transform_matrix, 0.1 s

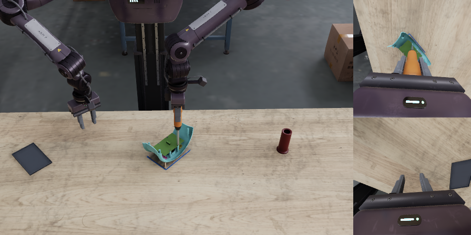R 395 -232 122, 0 0 -100, 58 -82 0, 40. L 450 116 208, 0 0 -100, 100 0 0, 35. Base. Camera 1564 95 1176, -75 1 -66, 2 100 0
right matrix: 0.816 0.578 -0.001 0.395 0.578 -0.816 0.003 -0.232 0.001 -0.003 -1.000 0.122; gripper: 0.040
left matrix: 0.000 1.000 0.000 0.450 1.000 0.000 0.002 0.116 0.002 0.000 -1.000 0.208; gripper: 0.035
base: 0.000 0.000 0.000

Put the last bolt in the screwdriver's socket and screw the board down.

right matrix: 0.816 0.578 -0.001 0.395 0.578 -0.816 0.002 -0.232 0.001 -0.002 -1.000 0.122
left matrix: 0.000 1.000 0.001 0.450 1.000 0.000 -0.003 0.117 -0.003 0.001 -1.000 0.205; gripper: 0.000
